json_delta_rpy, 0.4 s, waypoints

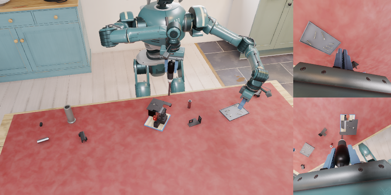R 427 -44 344, -1 0 -100, -36 -93 1, 34. L 532 332 120, 4 -24 -97, 67 -72 20, 3. Base. Camera 1342 -315 1029, -73 12 -68, 17 99 -1

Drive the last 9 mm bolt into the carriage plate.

{"right": {"position": {"x": 14.5, "y": 67.3, "z": 5.5}, "rotation": {"roll": 0.5, "pitch": -0.5, "yaw": 0.5}, "grip": 0.00}, "left": {"position": {"x": 3.2, "y": -97.2, "z": 16.9}, "rotation": {"roll": -23.4, "pitch": 19.6, "yaw": 10.5}, "grip": 0.05}, "base": {"forward": 0.1, "left": -0.2, "turn_left": 0.0}}
